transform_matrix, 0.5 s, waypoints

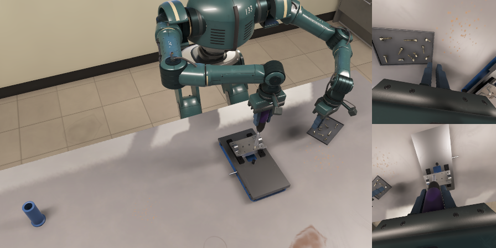R 479 -44 227, 0 0 -100, 1 -100 0, 35. L 461 246 64, 2 -20 -98, 30 -93 20, 11. Base. Camera 1119 -560 1091, -62 23 -75, 35 94 0
right matrix: 1.000 0.010 -0.003 0.479 0.010 -1.000 -0.003 -0.044 -0.003 0.003 -1.000 0.227; gripper: 0.035
left matrix: 0.955 0.296 0.016 0.461 0.293 -0.934 -0.205 0.246 -0.046 0.200 -0.979 0.064; gripper: 0.011
base: 0.000 0.000 0.000

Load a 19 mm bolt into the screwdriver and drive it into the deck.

right matrix: 1.000 0.010 -0.003 0.478 0.010 -1.000 -0.003 -0.043 -0.003 0.003 -1.000 0.228; gripper: 0.000
left matrix: 0.829 0.560 0.000 0.466 0.560 -0.829 -0.009 0.269 -0.005 0.007 -1.000 0.034
